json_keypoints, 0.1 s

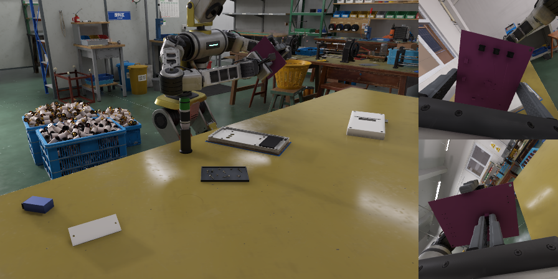R 390 -9 281, 1 100 1, 70 0 -71, 7. L 376 11 297, -1 -100 0, -71 0 -71, 110. Base. Camera 955 -1370 490, -50 79 -36, 85 53 0
{"right": {"points": [389.1, -128.7, 280.0, 380.9, -8.7, 290.3, 399.6, -8.8, 271.3]}, "left": {"points": [377.0, 131.0, 296.9, 330.1, 11.2, 251.4, 422.3, 10.8, 343.0]}, "base": [0.0, 0.0, 0.000]}

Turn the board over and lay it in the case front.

{"right": {"points": [389.1, -128.6, 280.0, 383.1, -8.6, 287.9, 397.2, -8.6, 273.7]}, "left": {"points": [377.5, 131.1, 296.9, 330.6, 11.3, 251.4, 422.8, 10.9, 343.1]}}
